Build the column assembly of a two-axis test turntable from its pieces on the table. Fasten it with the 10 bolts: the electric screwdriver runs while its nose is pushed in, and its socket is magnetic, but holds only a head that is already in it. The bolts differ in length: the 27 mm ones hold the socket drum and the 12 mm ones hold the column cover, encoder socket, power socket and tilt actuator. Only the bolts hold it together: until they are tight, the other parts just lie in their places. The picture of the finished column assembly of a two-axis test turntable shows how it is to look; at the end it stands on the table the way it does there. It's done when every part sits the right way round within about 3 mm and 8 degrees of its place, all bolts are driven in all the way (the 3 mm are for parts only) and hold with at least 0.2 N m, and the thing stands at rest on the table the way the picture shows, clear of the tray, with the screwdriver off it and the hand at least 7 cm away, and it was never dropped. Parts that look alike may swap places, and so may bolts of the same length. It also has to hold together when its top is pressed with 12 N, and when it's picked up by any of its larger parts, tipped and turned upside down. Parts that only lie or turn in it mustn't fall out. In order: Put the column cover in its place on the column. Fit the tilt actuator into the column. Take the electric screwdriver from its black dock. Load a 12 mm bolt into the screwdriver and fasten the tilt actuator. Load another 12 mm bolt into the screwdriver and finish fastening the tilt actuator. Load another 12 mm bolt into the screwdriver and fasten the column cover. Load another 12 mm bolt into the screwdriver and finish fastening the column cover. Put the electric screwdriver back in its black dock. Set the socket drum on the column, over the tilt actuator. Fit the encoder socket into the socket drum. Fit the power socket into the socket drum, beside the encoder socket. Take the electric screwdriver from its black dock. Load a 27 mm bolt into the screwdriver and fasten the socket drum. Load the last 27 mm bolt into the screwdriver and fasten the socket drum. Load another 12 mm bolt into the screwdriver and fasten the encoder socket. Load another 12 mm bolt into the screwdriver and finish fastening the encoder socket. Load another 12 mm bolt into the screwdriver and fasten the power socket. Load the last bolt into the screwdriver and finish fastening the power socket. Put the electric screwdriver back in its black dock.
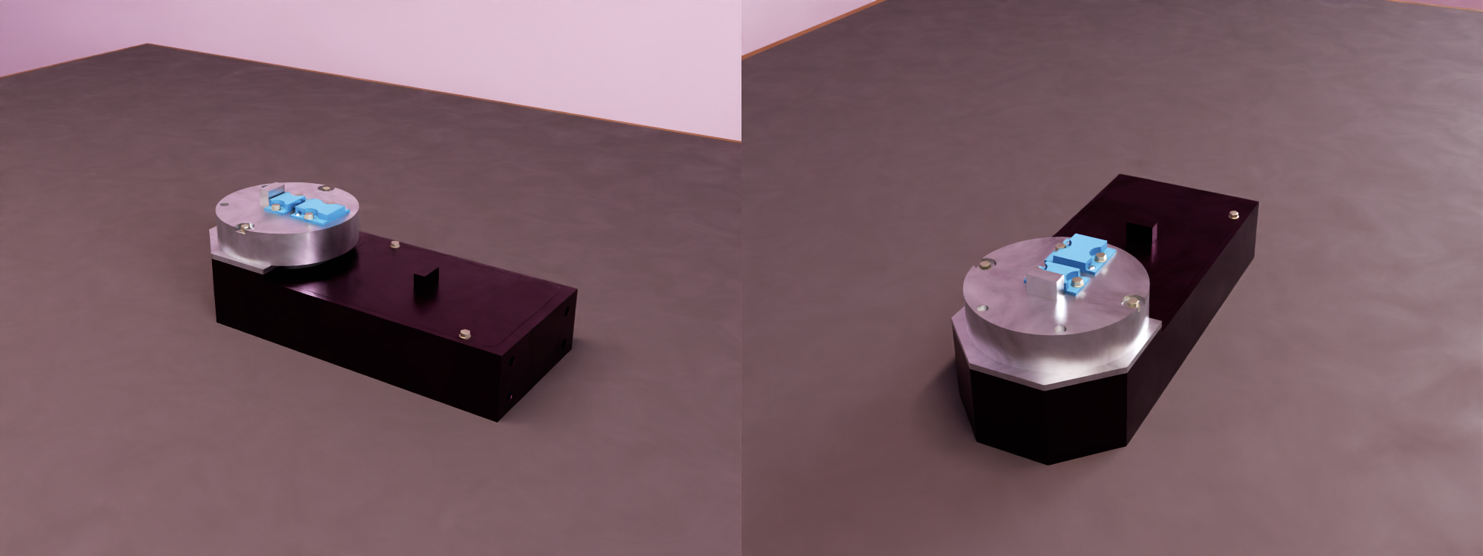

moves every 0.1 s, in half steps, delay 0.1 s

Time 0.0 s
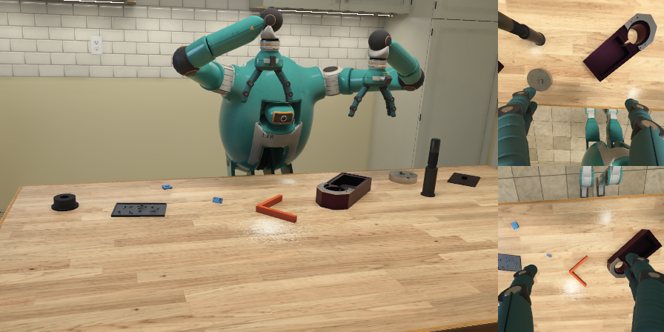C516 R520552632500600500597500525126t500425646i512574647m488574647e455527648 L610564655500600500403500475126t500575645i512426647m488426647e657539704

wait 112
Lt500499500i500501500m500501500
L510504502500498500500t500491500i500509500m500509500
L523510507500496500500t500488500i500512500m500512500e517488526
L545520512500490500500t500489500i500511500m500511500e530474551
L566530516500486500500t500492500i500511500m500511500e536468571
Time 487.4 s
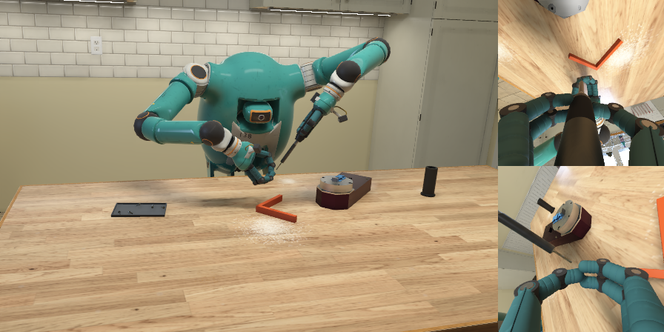C516 R526607605579557520472564428000t500495628i512505629m488505630e425581643 L546576608443581487492478403020t500521629i512482631m488484631e615515680

L500498500
hold
hold
hold
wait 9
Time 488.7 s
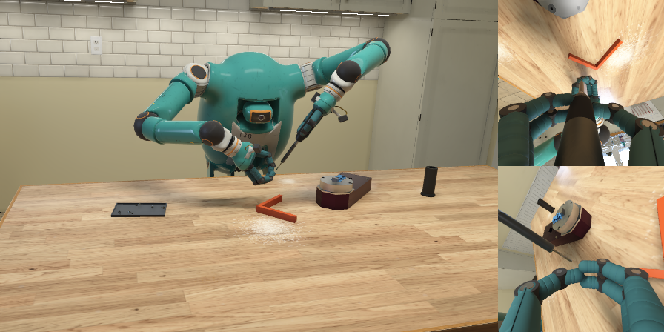C516 R526607605579557520472564428000t500495628i512505629m488505630e425581643 L546576608443581487492478403020t500521629i512482631m488484631e615516680

hold
hold
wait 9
Li500514492
hold
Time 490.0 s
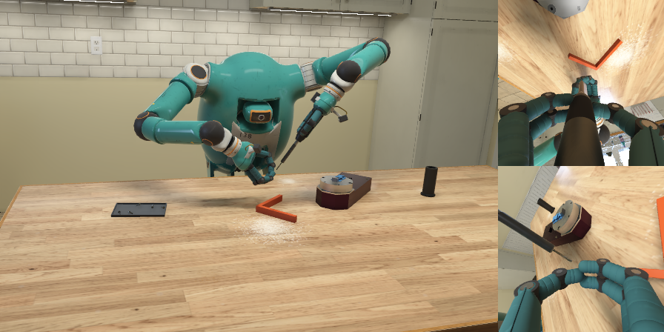C516 R526607605579557520472564428000t500495628i512505629m488505630e425581643 L546576608443581487492478403020t500521629i512482631m488484631e615516680

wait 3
R498498500 L502496500
R490494498t500497500i500502501m500502500 L505490503503500497500
R478488495502502502500t500493501i500506501m500506500 L515484505504500491500
R463484492505504505500t500491502i500508502m500508501 L527478508505500478500
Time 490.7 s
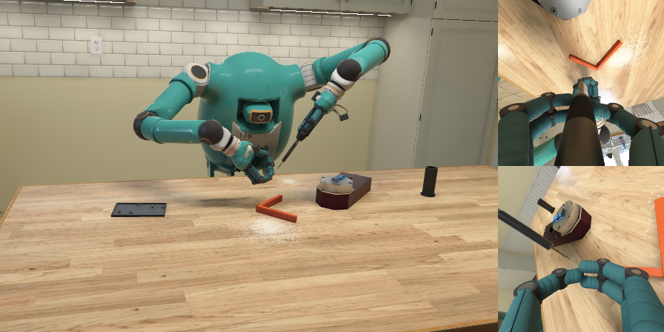C516 R524606604579558520472564428000t500494628i512506629m488506630e424580643 L547575609445582488491480402020t500521629i512482631m488484631e615515680

R445486488512510513500t500493501i500507501 L539478510508500465500
R426496484523520525500 L548482512512500453500
R414506482532530533500 L552488513515500448500
R409514478534538540500t500499500 L550494513513500450500
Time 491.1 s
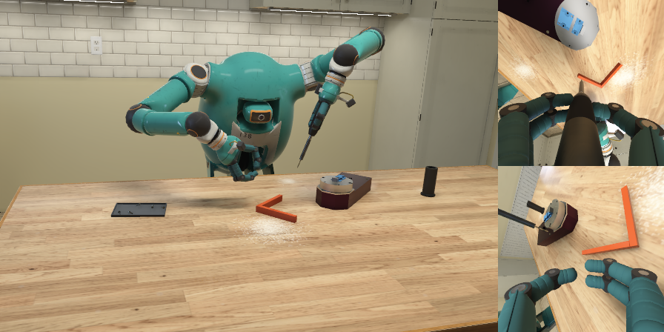C516 R511604601573566519455567441010t500486630i512513631m488513631e418575644 L557571611469595494487490401020t500521629i512482631m488484631e610507681

R405516478534542542500 L543502511511500457500
R404516479532544542500 L529512508508500471500
R402518479530546543500 L514520503503500484500
R402518479526548542500e481458504 L506524501e489500494
